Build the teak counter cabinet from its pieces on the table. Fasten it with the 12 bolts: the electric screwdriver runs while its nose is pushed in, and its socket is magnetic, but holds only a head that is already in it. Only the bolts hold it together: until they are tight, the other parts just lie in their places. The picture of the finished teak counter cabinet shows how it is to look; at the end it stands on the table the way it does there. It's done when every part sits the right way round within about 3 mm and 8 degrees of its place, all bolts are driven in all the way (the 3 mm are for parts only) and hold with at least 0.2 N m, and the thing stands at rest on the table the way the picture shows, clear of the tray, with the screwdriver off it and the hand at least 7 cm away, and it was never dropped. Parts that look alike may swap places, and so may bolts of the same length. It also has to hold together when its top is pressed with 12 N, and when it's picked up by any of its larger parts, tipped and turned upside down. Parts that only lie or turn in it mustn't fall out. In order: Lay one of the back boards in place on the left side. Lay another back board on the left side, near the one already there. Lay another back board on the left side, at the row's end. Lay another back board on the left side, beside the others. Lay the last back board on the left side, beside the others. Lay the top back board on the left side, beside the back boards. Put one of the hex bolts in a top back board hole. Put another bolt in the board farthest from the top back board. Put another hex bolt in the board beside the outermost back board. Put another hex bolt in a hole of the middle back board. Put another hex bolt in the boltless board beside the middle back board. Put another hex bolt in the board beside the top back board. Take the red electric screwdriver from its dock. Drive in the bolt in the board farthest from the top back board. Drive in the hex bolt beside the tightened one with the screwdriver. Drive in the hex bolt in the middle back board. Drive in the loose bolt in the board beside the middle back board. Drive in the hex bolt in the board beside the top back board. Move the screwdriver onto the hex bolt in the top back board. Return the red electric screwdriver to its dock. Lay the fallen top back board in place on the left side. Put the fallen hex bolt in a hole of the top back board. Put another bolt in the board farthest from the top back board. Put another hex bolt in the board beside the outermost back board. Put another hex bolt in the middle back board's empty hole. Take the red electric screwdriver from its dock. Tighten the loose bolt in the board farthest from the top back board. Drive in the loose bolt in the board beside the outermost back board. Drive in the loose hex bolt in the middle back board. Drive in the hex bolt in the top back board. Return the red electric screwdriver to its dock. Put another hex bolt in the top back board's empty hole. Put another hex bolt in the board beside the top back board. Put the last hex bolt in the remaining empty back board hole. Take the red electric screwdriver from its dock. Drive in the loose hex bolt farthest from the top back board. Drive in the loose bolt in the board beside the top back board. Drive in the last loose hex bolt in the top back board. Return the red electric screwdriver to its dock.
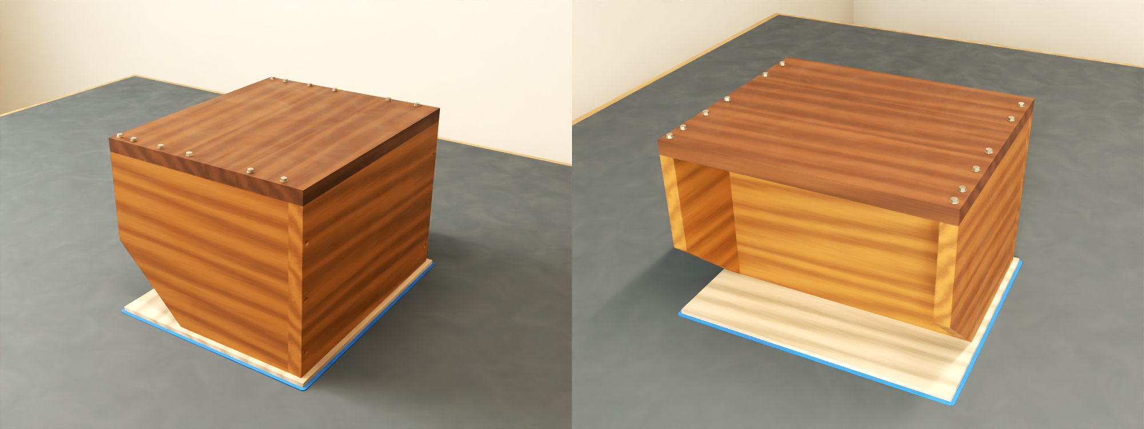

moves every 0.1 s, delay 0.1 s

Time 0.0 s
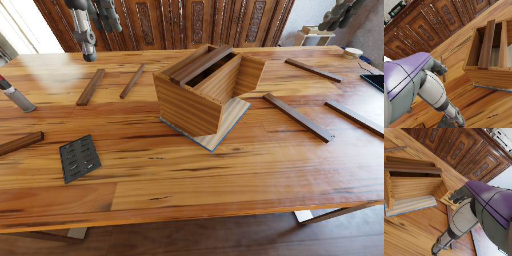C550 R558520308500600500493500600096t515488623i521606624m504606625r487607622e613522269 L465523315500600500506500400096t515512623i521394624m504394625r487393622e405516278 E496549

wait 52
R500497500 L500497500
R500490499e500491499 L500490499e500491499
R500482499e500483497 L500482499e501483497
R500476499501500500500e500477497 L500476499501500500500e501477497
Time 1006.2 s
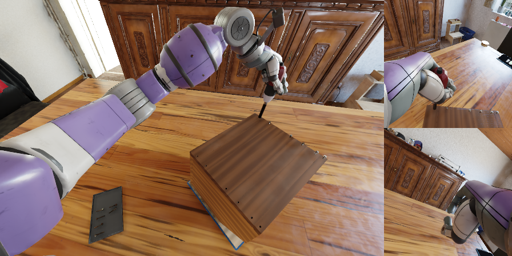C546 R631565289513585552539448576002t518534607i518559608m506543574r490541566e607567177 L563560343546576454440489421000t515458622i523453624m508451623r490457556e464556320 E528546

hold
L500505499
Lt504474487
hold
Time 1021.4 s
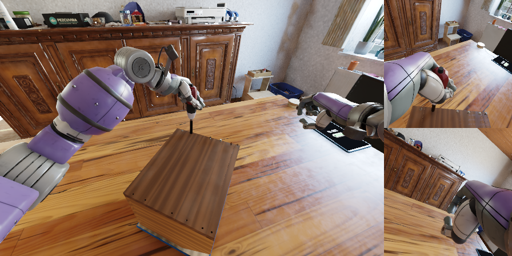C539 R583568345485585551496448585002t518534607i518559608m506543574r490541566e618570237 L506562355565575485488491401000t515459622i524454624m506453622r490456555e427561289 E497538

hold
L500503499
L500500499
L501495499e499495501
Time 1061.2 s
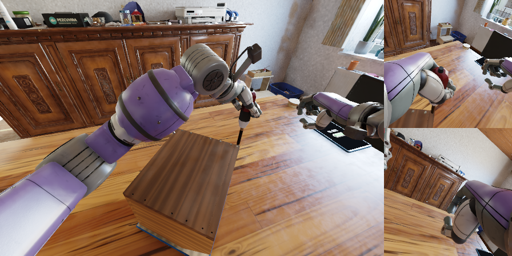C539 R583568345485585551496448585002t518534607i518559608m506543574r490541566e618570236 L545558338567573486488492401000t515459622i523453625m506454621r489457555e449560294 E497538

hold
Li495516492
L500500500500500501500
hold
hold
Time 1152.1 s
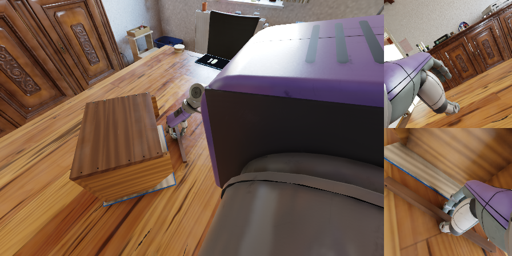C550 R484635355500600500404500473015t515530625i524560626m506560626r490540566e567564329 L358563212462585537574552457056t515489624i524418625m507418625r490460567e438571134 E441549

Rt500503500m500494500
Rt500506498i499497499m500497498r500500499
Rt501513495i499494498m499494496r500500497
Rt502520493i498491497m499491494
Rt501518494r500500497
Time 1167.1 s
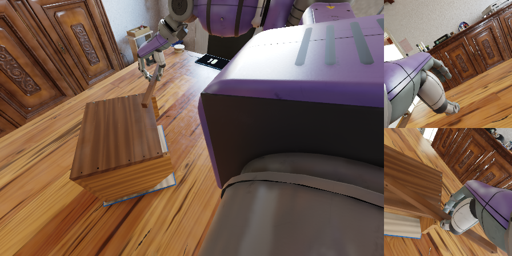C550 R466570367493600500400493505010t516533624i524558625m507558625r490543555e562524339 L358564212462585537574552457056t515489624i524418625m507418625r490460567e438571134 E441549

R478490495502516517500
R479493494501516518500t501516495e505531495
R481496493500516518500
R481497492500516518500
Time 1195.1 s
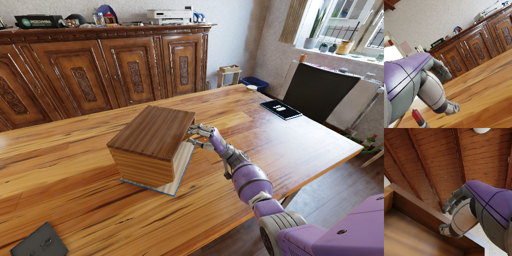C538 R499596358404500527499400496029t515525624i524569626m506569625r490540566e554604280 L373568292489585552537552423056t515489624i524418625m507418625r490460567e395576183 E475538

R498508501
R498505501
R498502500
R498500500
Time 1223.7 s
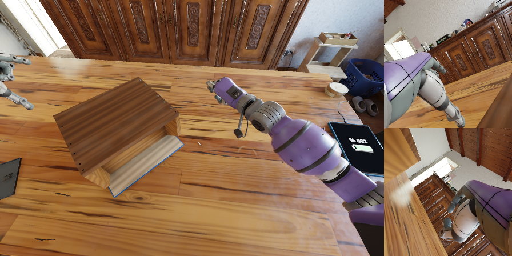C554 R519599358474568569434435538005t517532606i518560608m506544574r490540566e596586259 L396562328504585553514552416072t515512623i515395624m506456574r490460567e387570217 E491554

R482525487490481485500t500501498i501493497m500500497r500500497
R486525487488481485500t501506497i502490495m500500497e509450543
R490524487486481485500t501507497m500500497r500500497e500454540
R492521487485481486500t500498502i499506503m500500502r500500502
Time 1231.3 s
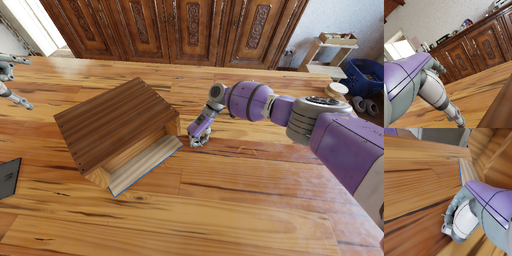C554 R508639327506598480413495452000t518538606i519551607m506544571r490540563e567565300 L396562328504585553514552416072t515512623i515395624m506456574r490460566e387570217 E491554

Rm500500497
hold
Rt500502500
R500500500
R500497500t500501500i500499500
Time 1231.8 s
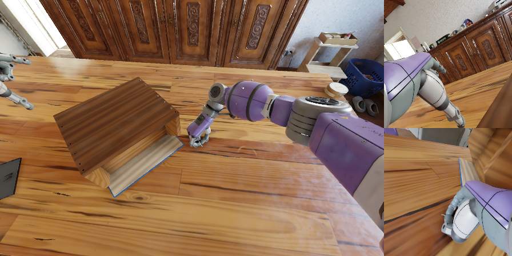C554 R508639328506598480413495452000t518538605i519551607m506544568r490541560e566565300 L396562328504585553514552416072t515512623i515395624m506456574r490460567e387570217 E491554

R500492500m500500501r500500501
R500487500
R500483500
R500481500m500500501r500500501
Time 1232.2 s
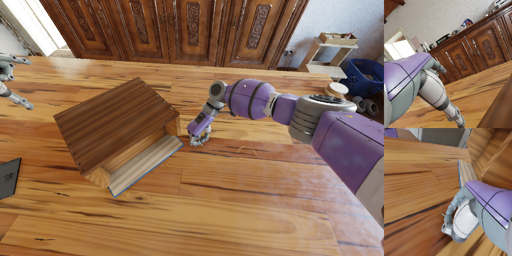C554 R508636327506598480413495452000t518538606i519551608m507544568r490541561e568564300 L396562328504585553514552416072t515512623i515395624m506456574r490460567e387570217 E491554

R500484500
R500488500m500500501
R500494500
Rm500500501
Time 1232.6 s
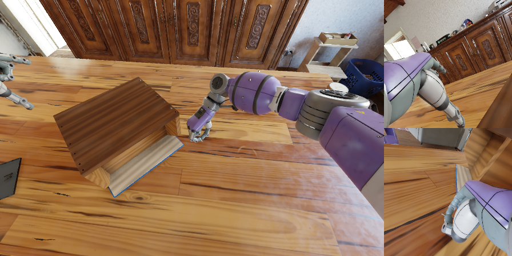C554 R508629327506598480413495452000t518538606i519551608m507543569r490541562e571561301 L396562328504585553514552416072t515512623i515395624m506456574r490460567e387570217 E491554

hold
hold
hold
Rr500500501
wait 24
R501499500501500501500
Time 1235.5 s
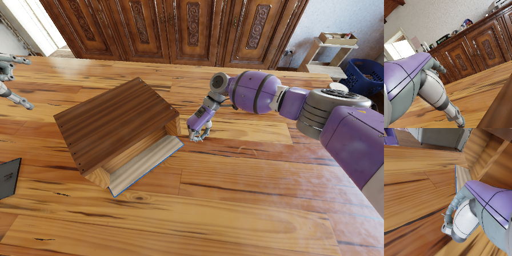C554 R508628327506598480413495452000t518538606i519551608m507543570r490541563e571561301 L396562328504585553514552416072t515512623i515395624m506456574r490460567e387570217 E491554

R502497500502500502500
R503495500502501502500
R505493500503501504500 Lt500493502i500510502
R506492500505501505500e519494495 Lt500488502i500516501
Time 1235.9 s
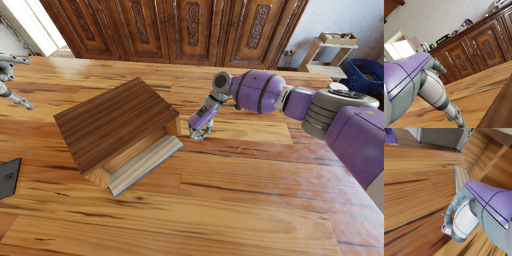C554 R509627328503598482412494452000t518538606i519551608m507543570r490541563e574560300 L396562328504585553514552416072t515512623i515395624m506456574r490460567e387570217 E491554

R507489500506501507500 L502500500500501500500t500486501i500516497
R509486500507501508500t500501500 L504500500500503499500i500511491
R510485500509501509500 L506501501500506499500i500511484
R510484500510501510500 L508502502500508498500i501510486
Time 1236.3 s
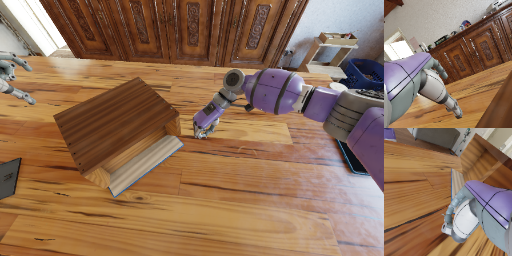C554 R512622328492599492413490453000t518538606i519551608m507543570r490541563e583558297 L397562328507585553512552415046t515497627i516416619m506456574r490460567e387570217 E491554

R510482500510501510500 L511503502499510497500t500500497i501510491
R510481500511501510500 L514503502499512497500t500495494i501510498
R509481500512501511500 L517504503500513497500t500489486i501511500
R507481499512501511500 L519504503500515496500t500489484i501512501
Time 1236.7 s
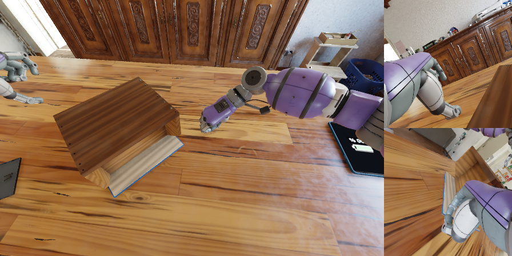C554 R516613329477597510414485452000t518538606i519551608m507543570r490541563e596556290 L403563329518585550500551414035t516493621i517429608m506456574r490460567e386567217 E491554

R506479500512501511500 L521504503499517495500t501491488i501505500
R505478499513500511500e521492482 L523504504499518495500t501492494i501506500
R503479499514500511500 L523505504500518495500t501491498
R500481499514500510500 L523505504500517495500t501489499
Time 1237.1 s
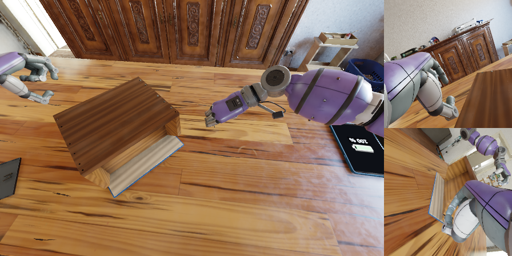C554 R518603329462588528416480449000t518538606i519551608m507543570r490541563e606553281 L413565330536583542481551416017t517480607i518438608m506456574r490460567e386567222 E491554

R498480499513499509500 L525505504499516496500t501489500
R495479498514499510500 L528506504499516496500t500493500i500502499
R493480498515498510500 L530506505499517495500t500497498i501508496m500500498r500500498
R490479498515497509500 L533506506498517496500t501491494i503514492m500500497r500500497
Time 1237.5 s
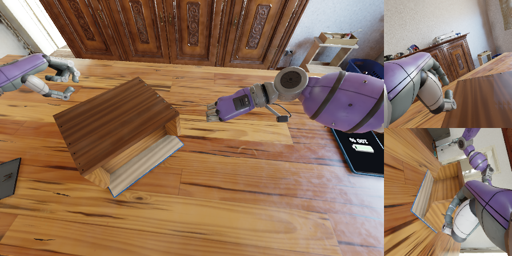C554 R516594329450573546420480444000t518538606i519551608m507543570r490541563e611552275 L426567332551581530464552423004t517468607i518441608m506456574r490460566e389571231 E491554

R487479499515497508500 L535507507498515497500t502486492i503515490m500500497
R484479498515496508500 L539508507497513497500t502489495i502508496m500500497r500500497
R480479497515495508500e497504502 L541508507496511497500t499502503i498490505m500500502r500500502
R476479497515494508500 L544508507496509499500m500500502
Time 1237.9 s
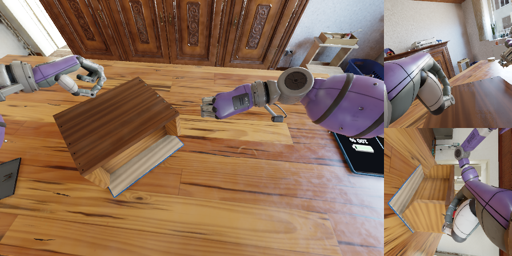C554 R509584329439555557425484435000t518538606i519551608m507543570r490541563e612553272 L442570334560579515450551430000t518462603i520450604m506456570r490460563e395574243 E491554

R474480497514494507500 L544508506496506500500t499504503
R473482496513493506500 L542507505496503501500m500500502
R473482496512493505500 L540507505497501502500t500501501
R475485497510494504500 L535506505497500502500
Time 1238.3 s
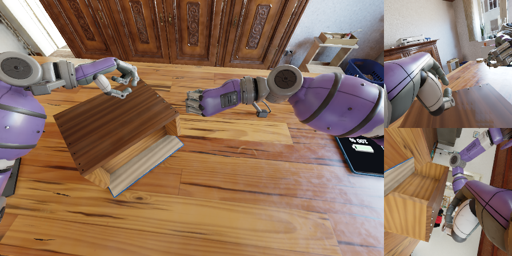C554 R497575327429536560433492426000t518538606i519551608m507543570r490541563e608557276 L461574336560580505444547432001t517465606i518441608m506457573r490460566e403576252 E491554

R478488498509495503500 L528504504498499502500
R482491499507495502500e488503511 L523503503499498502500
R486493499505496502500 L517503501499497502500
R490496499503497502500 L511502501499498502500
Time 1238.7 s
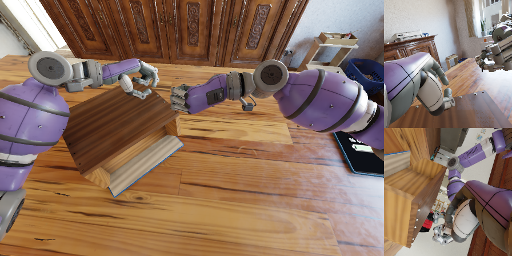C554 R488569326423525558440499420000t518538606i519551608m507543570r490541563e602560281 L473576338558582503444543429002t517465606i518441608m506457574r490460566e407578257 E491554

R495498499 L506502500
R498499500501500500500 L503500500
L501500500
hold
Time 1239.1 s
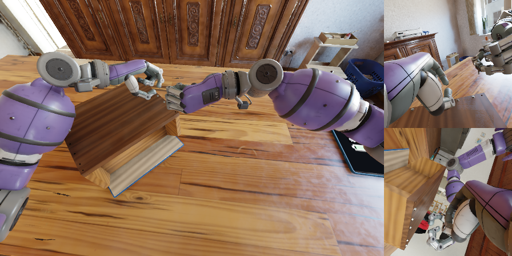C554 R486568326421523557441500419000t518539606i519551608m507543570r490541563e600561282 L475577338556583503444541428002t517465606i518441608m506457574r490460566e408578258 E491554

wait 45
R500501500
R500503500m500500501
R500505500
R500508500
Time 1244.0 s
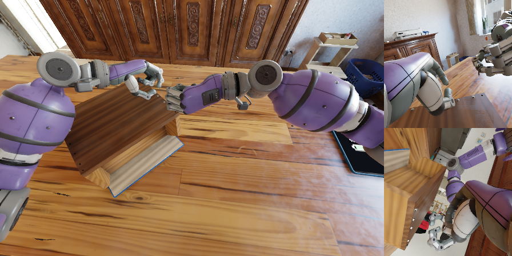C554 R486569326421523557441500419000t518539606i519551608m507543570r490541563e600562282 L475577338556583503444541428002t517465606i518441608m506457574r490460566e409578258 E491554

R501511500
R501513500
R500514500
R500514501
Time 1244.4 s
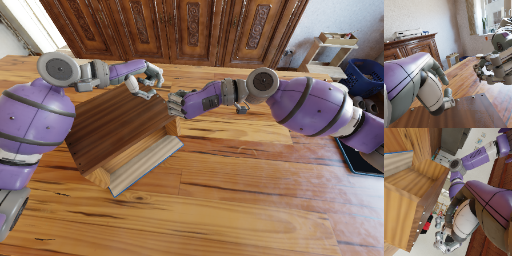C554 R486574326421523557441500419000t518539606i519551608m507543571r490541563e600564281 L475577338556583503444541428002t517465606i518441608m506457574r490460566e409578258 E491554

R501514501m500500501r500499501
R501513501e499503498
R500510500
R500506501
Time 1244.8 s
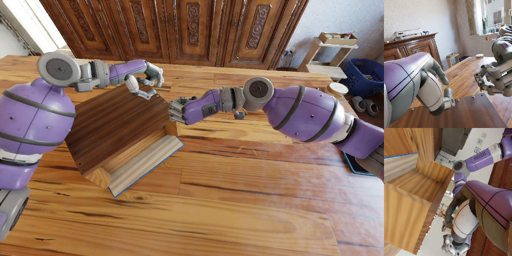C554 R486580327421523557441500419000t518539606i519551608m507543571r490540564e599567279 L475577338556583503444541428002t517465606i518441608m506457574r490460566e408578258 E491554

hold
R500501500
hold
hold
hold
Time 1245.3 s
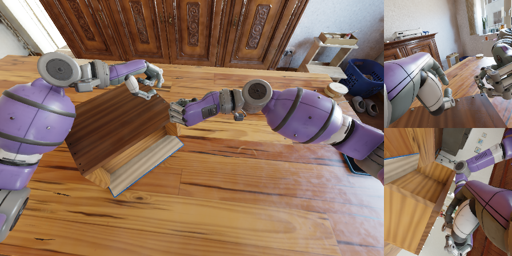C554 R486582327421523557441500419000t518539606i519551608m507543571r490540564e599568279 L475577338556583503444541428002t517465606i518441608m506457574r490460566e409578258 E491554

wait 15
R501501500
R501502499
R500502499
hold
R500501500
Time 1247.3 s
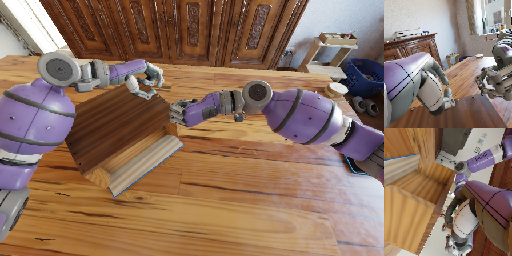C554 R487582326421523557441500419000t518539606i519551608m507543571r490540564e599568279 L475577338556583503444541428002t517465606i518441608m506457574r490460566e409578258 E491554

hold
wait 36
R499500500
hold
hold
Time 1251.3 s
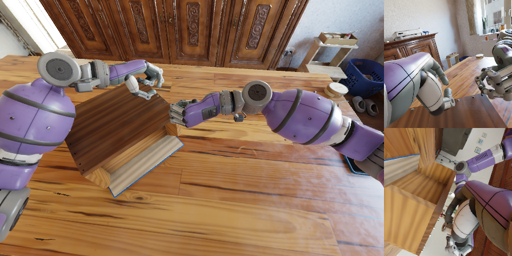C554 R487582326421523557441500419000t518539606i519551608m507543571r490540564e599568279 L475577338556583503444541428002t517465606i518441608m506457574r490460566e409578258 E491554

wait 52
R501502500
R501503499
R500503500
hold
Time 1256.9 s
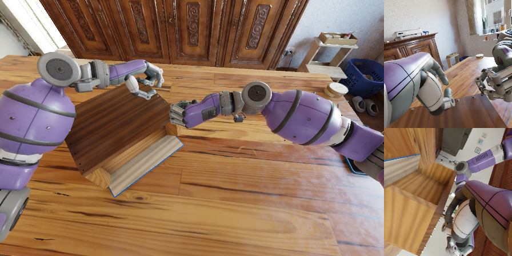C554 R487583326421523557441500419000t518539606i519551608m507543571r490540564e599569278 L475577338556582503444541428002t517465606i518441608m506457574r490460566e409578258 E491554

hold
hold
hold
hold
